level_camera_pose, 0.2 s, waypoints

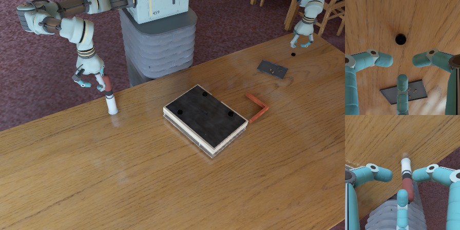R -287 742 757, 0 100 0, -68 0 74, 34, tips 0 -25 132, 21 12 132, -21 12 132. L 705 926 1273, -1 100 0, 92 0 -39, 34, tips 0 25 132, 22 -12 133, -21 -12 133. Base. Camera 1002, 1 77 64, 100 -1 0
R428685439500600500432500574034t500500500i500500500m500500500 L676731568499600500592500461034t500500500i500500500m500500500 B500500500

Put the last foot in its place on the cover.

L680732572500600500592500461034
